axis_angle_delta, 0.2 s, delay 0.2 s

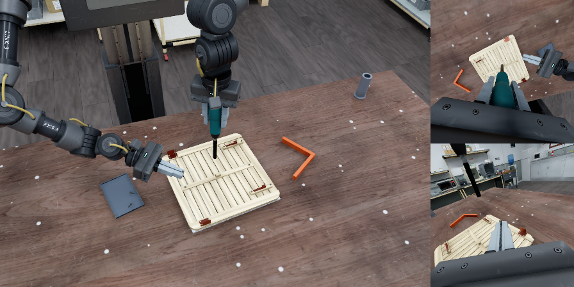R 536 32 154, 56 80 -23, 82 -57 0, 2. L 550 135 348, 0 0 -100, -55 -83 0, 34. Base. Camera 1189 -86 1007, -63 22 -74, 32 95 1

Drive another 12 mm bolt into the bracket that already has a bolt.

right position: 0.0 0.0 0.0; gripper: 0.3
left position: -0.8 -7.2 1.0; rotation: -0.01 0.01 1.00 27.5; gripper: 0.0
base: 0.0 0.0 0.0
